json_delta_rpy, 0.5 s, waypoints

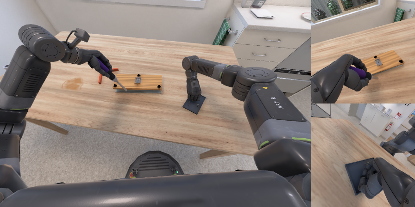R 489 -282 3, -1 -17 -99, -100 -7 2, 1, tips 18 35 107, 18 59 108, 6 43 74, -10 40 66, -22 39 59. L 506 193 222, -5 -37 -93, -100 1 5, 22, tips 14 -27 124, 23 -62 125, 6 -66 125, -11 -43 57, -22 -41 51. Base. Head -3 53. Camera 108 -4 558, 53 -4 -85, -6 -100 1

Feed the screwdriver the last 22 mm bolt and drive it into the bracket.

{"right": {"position": {"x": 0.0, "y": 0.3, "z": 0.1}, "grip": 0.02, "thumb": {"thumb_x": -0.1, "thumb_y": 0.1, "thumb_z": 0.0}, "index": {"index_x": 0.0, "index_y": 0.4, "index_z": -0.5}, "middle": {"middle_x": -0.1, "middle_y": 0.0, "middle_z": 0.1}, "ring": {"ring_x": 0.0, "ring_y": 0.2, "ring_z": -0.3}, "little": {"little_x": 0.1, "little_y": -0.1, "little_z": 0.0}}, "left": {"position": {"x": 0.1, "y": 0.3, "z": 0.8}, "rotation": {"roll": 0.1, "pitch": 0.0, "yaw": 0.0}, "grip": 0.08, "thumb": {"thumb_x": 0.1, "thumb_y": -23.1, "thumb_z": -8.0}, "index": {"index_x": -1.2, "index_y": 10.2, "index_z": -3.6}, "middle": {"middle_x": 0.7, "middle_y": 11.1, "middle_z": -4.0}, "ring": {"ring_x": 0.3, "ring_y": 0.2, "ring_z": -1.0}, "little": {"little_x": 0.7, "little_y": 0.8, "little_z": 0.5}}}
